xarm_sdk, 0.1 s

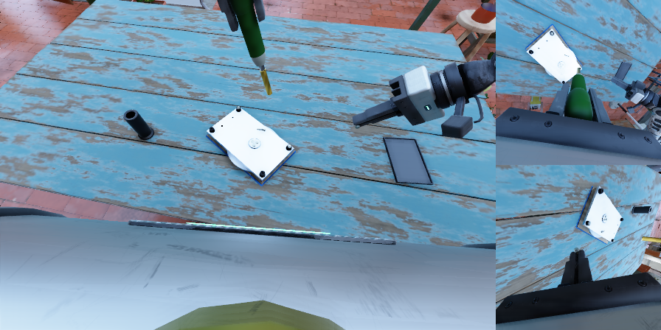R 387 -227 911, 11 61 -79, -7 79 60, 3. L 435 31 1080, -7 -34 -94, 2 -94 34, 34. Base. Head 4 64. Camera 102 4 1233, 44 3 -90, 7 -100 0
right.set_servo_cartesian([387.0, -227.2, 910.5, 142.5, 7.2, 179.3])
right.set_gripper_position(21)
left.set_servo_cartesian([434.7, 30.7, 1079.9, 159.8, 4.3, -0.2])
left.set_gripper_position(264)
base.move(0.0, 0.0, 0.0)
head.move(4.0, 64.1)

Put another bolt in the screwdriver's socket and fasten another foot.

right.set_servo_cartesian([392.9, -197.4, 917.2, 137.0, -6.7, 162.9])
right.set_gripper_position(0)
left.set_servo_cartesian([434.7, 30.9, 1080.7, 159.7, 4.4, -0.2])
left.set_gripper_position(0)
base.move(-0.2, 0.0, 0.0)
